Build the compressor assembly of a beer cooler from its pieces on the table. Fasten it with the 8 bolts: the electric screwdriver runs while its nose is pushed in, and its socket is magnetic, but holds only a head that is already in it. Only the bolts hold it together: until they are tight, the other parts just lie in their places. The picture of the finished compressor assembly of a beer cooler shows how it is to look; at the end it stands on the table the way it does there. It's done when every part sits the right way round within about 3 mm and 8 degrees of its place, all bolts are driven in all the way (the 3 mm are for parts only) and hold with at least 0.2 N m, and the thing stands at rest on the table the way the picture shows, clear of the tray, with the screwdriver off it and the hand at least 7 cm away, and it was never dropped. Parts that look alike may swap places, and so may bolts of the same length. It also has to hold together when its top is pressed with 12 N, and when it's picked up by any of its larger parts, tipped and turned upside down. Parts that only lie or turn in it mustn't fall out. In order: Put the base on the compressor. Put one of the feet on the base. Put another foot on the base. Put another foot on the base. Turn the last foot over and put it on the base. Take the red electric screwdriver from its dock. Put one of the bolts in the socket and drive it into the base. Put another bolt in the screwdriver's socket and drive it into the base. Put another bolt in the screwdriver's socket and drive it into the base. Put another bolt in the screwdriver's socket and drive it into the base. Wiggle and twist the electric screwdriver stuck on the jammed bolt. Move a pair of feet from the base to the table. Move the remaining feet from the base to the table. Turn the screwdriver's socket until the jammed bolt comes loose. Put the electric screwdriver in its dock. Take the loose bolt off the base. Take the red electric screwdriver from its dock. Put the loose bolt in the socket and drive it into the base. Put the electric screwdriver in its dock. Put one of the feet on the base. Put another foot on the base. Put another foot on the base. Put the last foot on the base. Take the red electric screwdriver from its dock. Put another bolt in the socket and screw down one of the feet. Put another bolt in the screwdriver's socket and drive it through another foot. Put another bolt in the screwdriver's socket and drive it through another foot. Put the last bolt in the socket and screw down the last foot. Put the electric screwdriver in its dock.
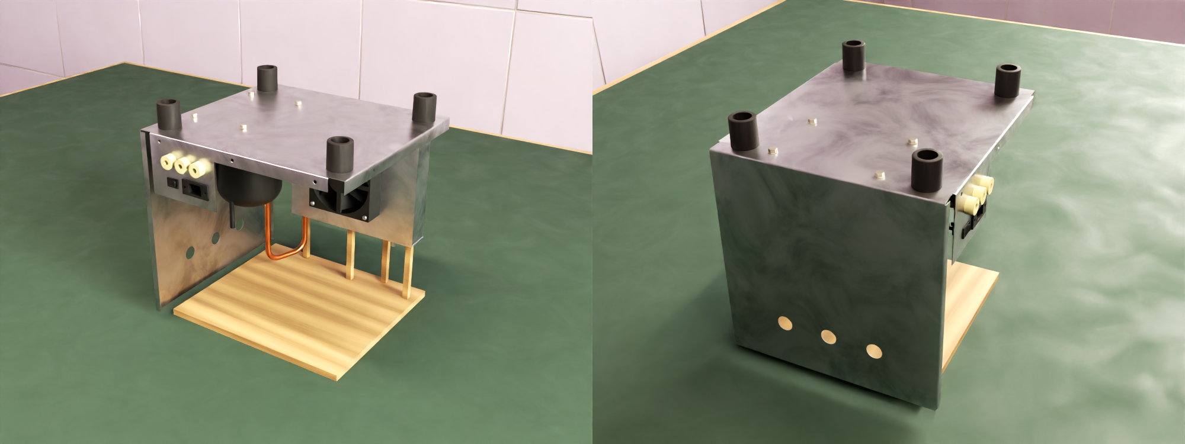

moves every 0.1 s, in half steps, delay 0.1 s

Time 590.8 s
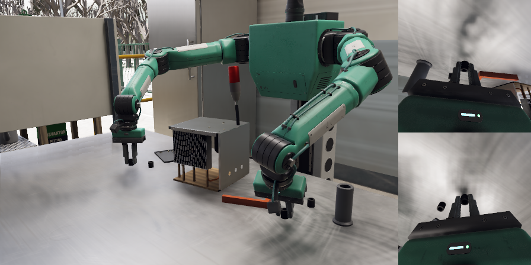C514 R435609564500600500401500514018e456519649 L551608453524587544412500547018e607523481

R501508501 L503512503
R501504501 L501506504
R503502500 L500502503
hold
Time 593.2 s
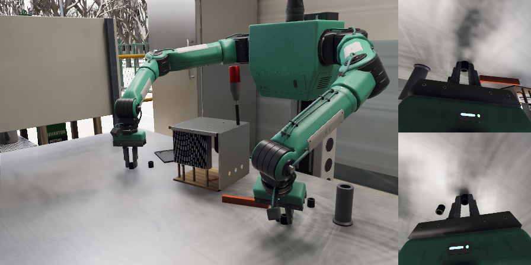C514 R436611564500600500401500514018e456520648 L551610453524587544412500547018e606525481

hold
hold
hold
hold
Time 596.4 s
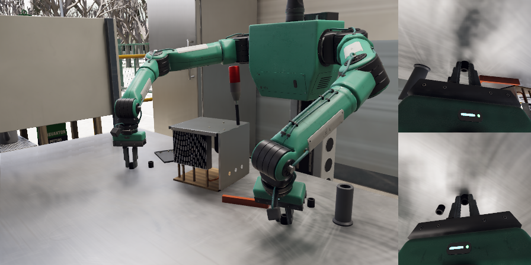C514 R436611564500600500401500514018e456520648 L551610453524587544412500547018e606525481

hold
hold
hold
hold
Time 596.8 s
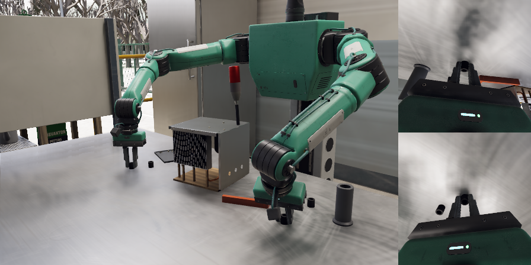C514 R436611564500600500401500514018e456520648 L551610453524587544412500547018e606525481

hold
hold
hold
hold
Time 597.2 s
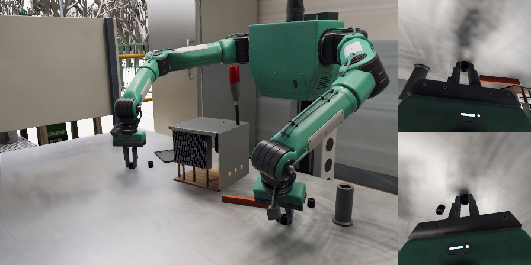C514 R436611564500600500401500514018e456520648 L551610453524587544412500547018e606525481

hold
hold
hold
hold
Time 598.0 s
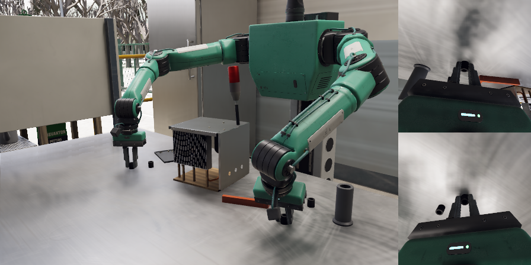C514 R436611564500600500401500514018e456520648 L551610453524587544412500547018e606525481

hold
hold
hold
hold
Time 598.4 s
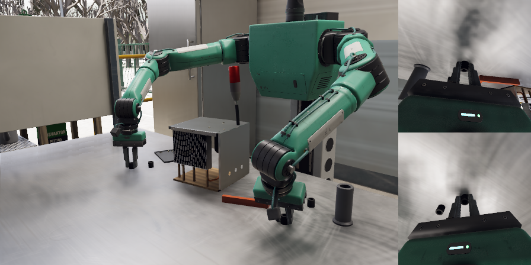C514 R436611564500600500401500514018e456520648 L551610453524587544412500547018e606525481

hold
hold
hold
hold
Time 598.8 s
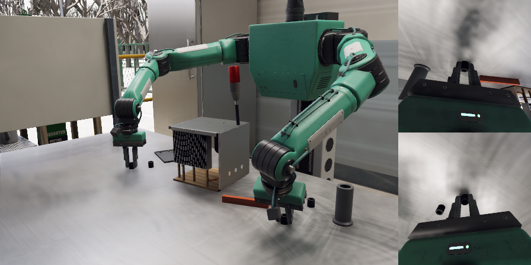C514 R436611564500600500401500514018e456520648 L551610453524587544412500547018e606525481

hold
hold
hold
hold
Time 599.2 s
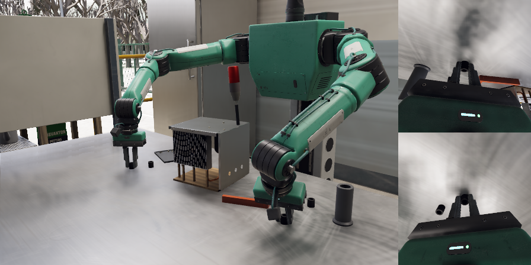C514 R436611564500600500401500514018e456520648 L551610453524587544412500547018e606525481

hold
hold
hold
hold
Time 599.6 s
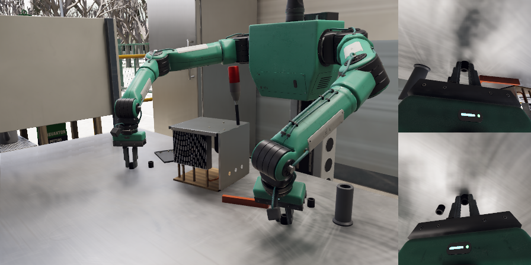C514 R436611564500600500401500514018e456520648 L551610453524587544412500547018e606525481

hold
hold
hold
hold
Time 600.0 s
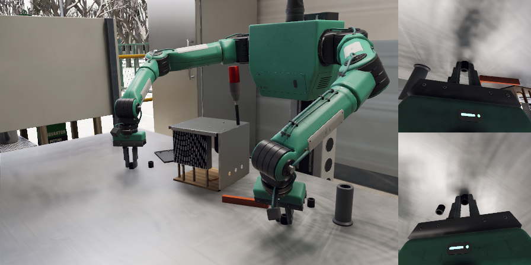C514 R436611564500600500401500514018e456520648 L551610453524587544412500547018e606525481

hold
R500498503500500500518 L503498503500500500518
hold
hold
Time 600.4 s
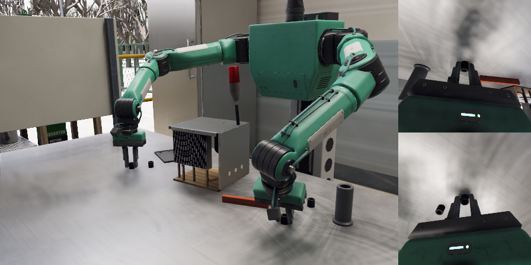C514 R435611564500600500401500514036e456520648 L551610453524587544412500547036e606525481

hold
R501496501 L501494501
R501492501 L500490500
R501482501 L500482500
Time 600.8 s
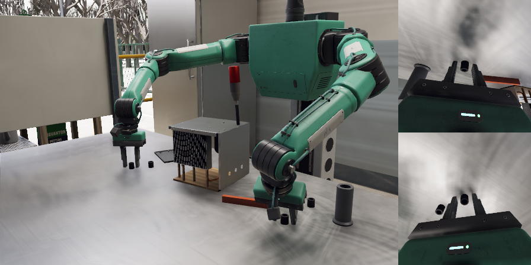C514 R435610564500600500401500514036e456520648 L551610453524587544412500547036e606524481

R503470503 L497472497
R505456506 L497464494
R508442512 L497464497499500501500
R512430516 L499466501496504504500
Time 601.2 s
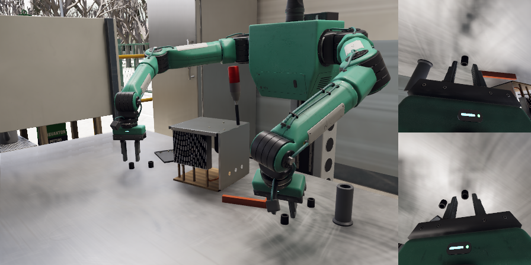C514 R436602565500600500401500514036e455515652 L550603452523587544412500547036e607521480

R520420520 L498470507494506508500
R530416524 L499476514491510514500
R535414527 L500482518488514519500e546468486
R537412529500500500500e498454534 L499482525483516523500
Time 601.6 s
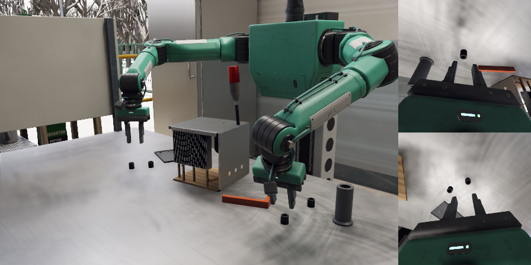C514 R442584570500600500401500514036e454507660 L550599454518592536416495554036e616514477

R536414532 L497478530482518524500e560472489
R535412533 L496474528483520526500
R535422533 L498484531483520526500
R530426527 L494478529481520527500
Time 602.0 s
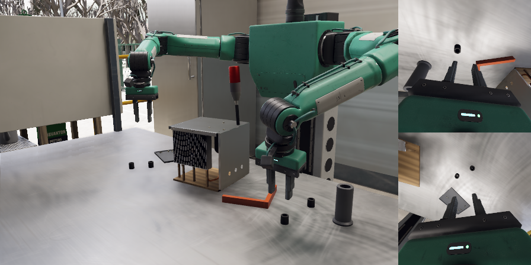C514 R449566576499600499401499514036e454498669 L549594460504598522426488567036e630509475

R524440524 L494478529481518527500
R519450518e504476513 L495478531483518526500
R516466512 L497478530483520526500
R511480509 L497478530481520527500e545490503
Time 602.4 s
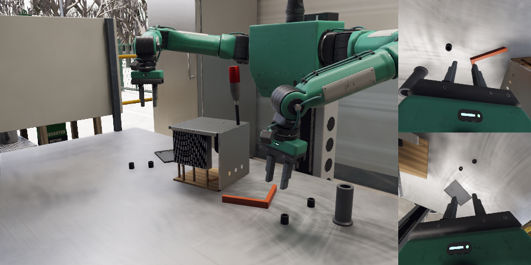C514 R453556580500600500401500514036e455493673 L548590466486599509440485578036e643506475

L495478531481520527500
L494478532483520526500
L495480531482518524500
L494476529480518526500
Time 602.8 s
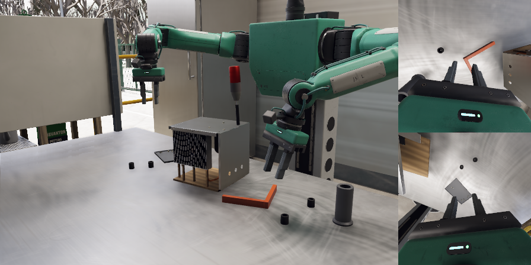C514 R454555581500600500401500514036e454491674 L546586472468595498455486588036e653505477

L493476531481520527500
L494476532483520526534
L495476531483520526500
L495476531483520526500
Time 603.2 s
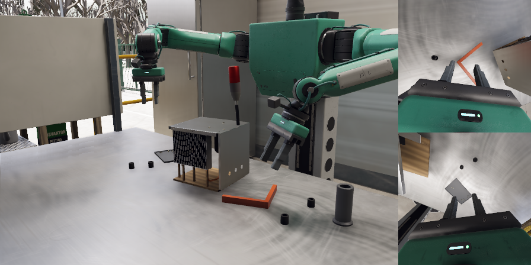C514 R454555581500600500401500514036e454491674 L545581479449586492471492595068e662507479

L497474532483518526500
L495474534481518527500
L495474534481520527500
L497474535482520524500
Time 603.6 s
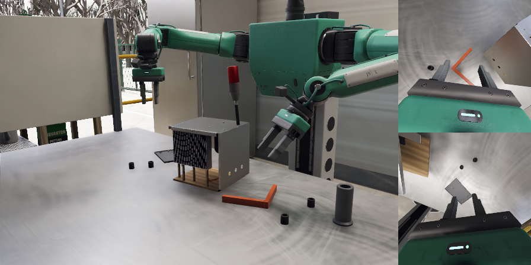C514 R454555581500600500401500514036e454491674 L544576485432573489485501599070e670509481

L497472532480520526500
L497472532481520527500
L497472535481520527500
L498472537483518526500
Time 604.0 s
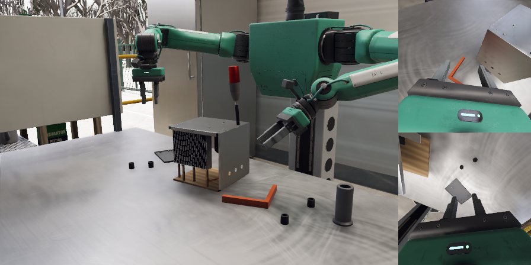C514 R454555581500600500401500514036e454491674 L543570492418557491499514599070e676512484

L498472537483520526500
L498472537481520527500
L499472538481520527500
L501472537483518526500
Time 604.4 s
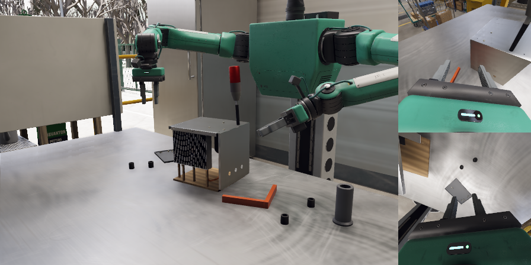C514 R454555581500600500401500514036e454491674 L542564500408539498509527596070e681516486

L498474534482518524500
L497476532483518523500e511536509
L498478528485516522500
L500480527488514519500
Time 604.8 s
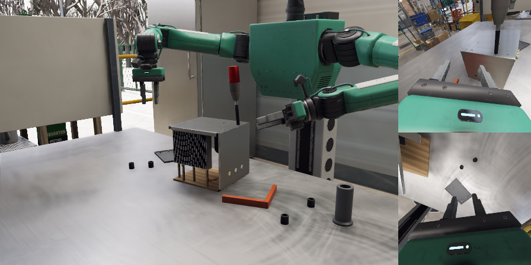C514 R454555581500600500401500514036e455492674 L542559507403521507516542589070e684524489

L501480526489512518500
L501482526488512516500
L501482526488512516500
L501482526489512518500
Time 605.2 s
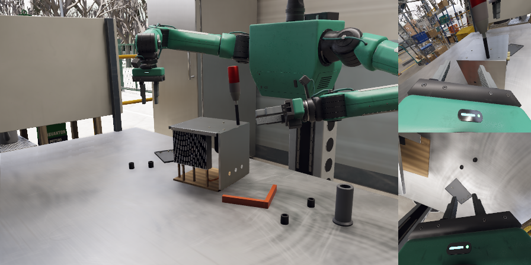C514 R454555581500600500401500514036e455492674 L542556512402512514518551584070e687535494

L503482527488514519500
L501478531485516522500
L501474534483518526500e494608556
L502474536481518527500
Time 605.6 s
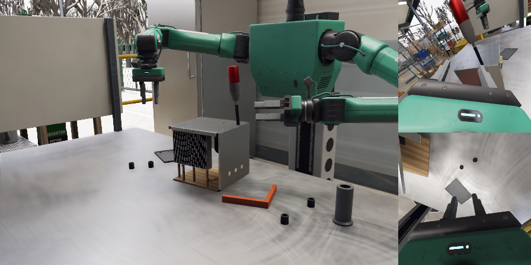C514 R454555581500600500401500514036e454492674 L542551518403498525518562576070e688555504

L504474537481518527500
L503472540481520527500
L505474541481520527500
L505474541483520526500e464564538
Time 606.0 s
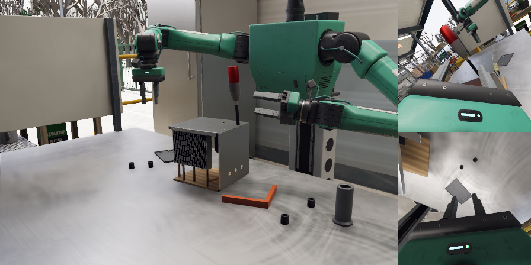C514 R454555581500600500401500514036e455492674 L543546526410484540514576564070e683572514

L506474540483520526500
L505474539480520526500
L505474539480520526500
L506476540481520527500
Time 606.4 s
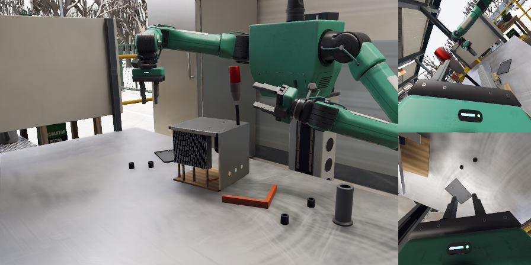C514 R454555581500600500401500514036e455492673 L544541534421474556507586550070e675582519

L506478540483518526500
L506478537483520526500
L505482533483518523500
L500490530486516520500
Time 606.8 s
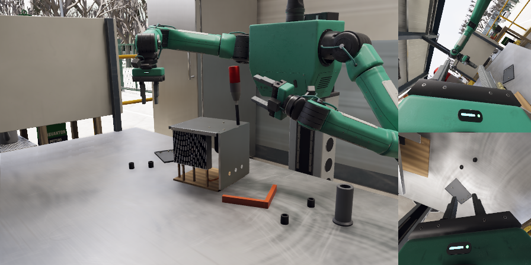C514 R454555581500600500401500514036e455492674 L545537542435468569497592539070e666587521

L493500525488512516500
L483510517491508511500
L477520510
L471528507499502501500
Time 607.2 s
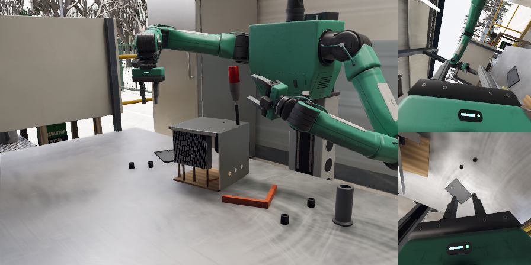C514 R454555581500600500401500514036e455492674 L540540546442468575491594533070e658590522

L471530504
L476524503
L483518502
L491512502
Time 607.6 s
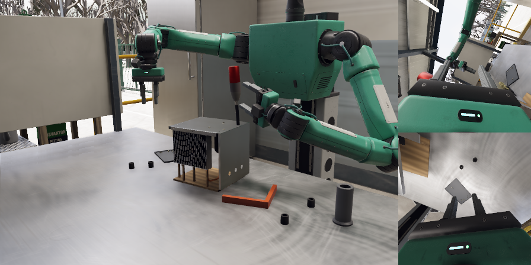C514 R454555581500600500401500514036e455492674 L535544546443468576491594533070e653592523

L496506501
L499500501
hold
hold
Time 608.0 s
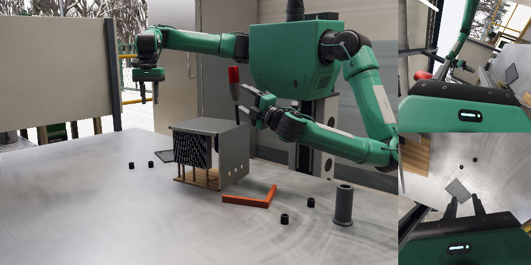C514 R454555581500600500401500514036e455492674 L534545547443468575491594533070e653592523

hold
hold
hold
hold
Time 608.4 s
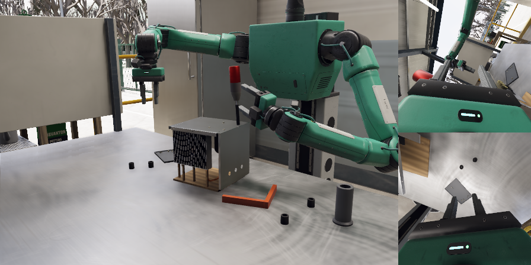C514 R454555581500600500401500514036e455492674 L534545546443468575491594533070e653592523

hold
hold
hold
hold
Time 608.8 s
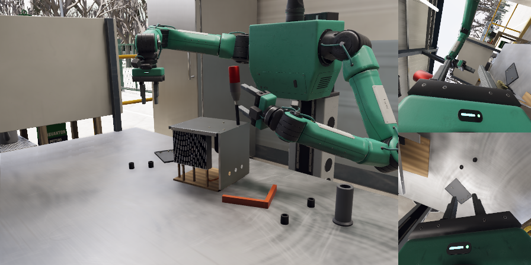C514 R454555581500600500401500514036e455492674 L534545546443468575491594533070e653592523

hold
hold
hold
hold
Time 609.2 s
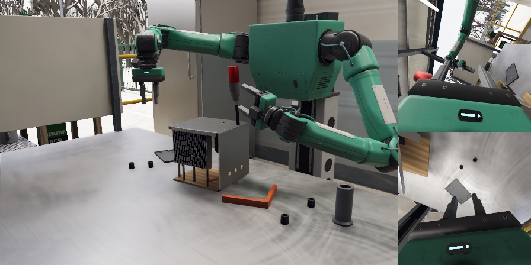C514 R454555581500600500401500514036e455492674 L534545546443468575491594533070e653592523

hold
hold
hold
hold
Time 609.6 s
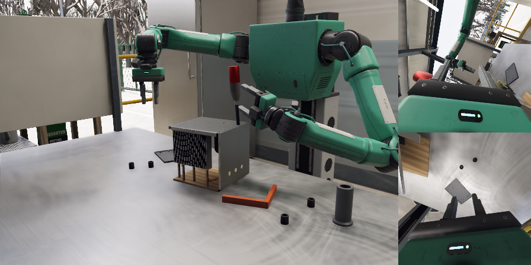C514 R454555581500600500401500514036e455492674 L534545546443468575491594533070e653592523

hold
hold
hold
hold
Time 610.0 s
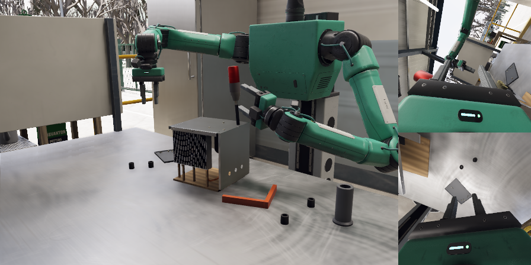C514 R454555581500600500401500514036e455492674 L534545546443468575491594533070e653592523

hold
hold
hold
hold
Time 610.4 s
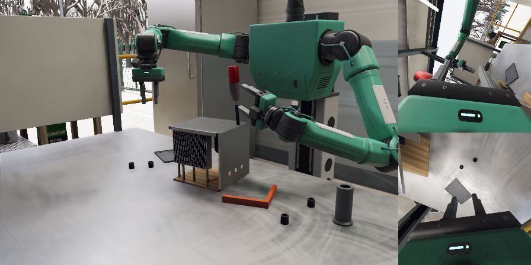C514 R454555581500600500401500514036e455492674 L534545546443468575491594533070e653592523

hold
hold
hold
hold
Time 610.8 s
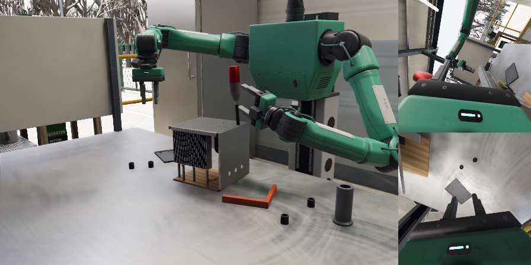C514 R454555581500600500401500514036e455492674 L534545546443468575491594533070e653592523

hold
hold
hold
hold
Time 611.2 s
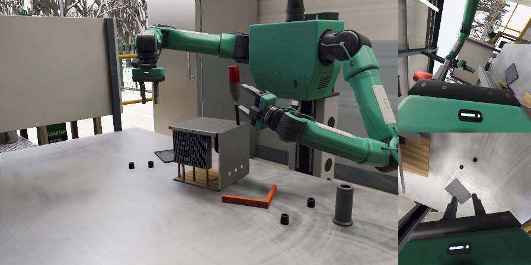C514 R454555581500600500401500514036e455492674 L534545546443468575491594533070e653592523

hold
hold
hold
hold
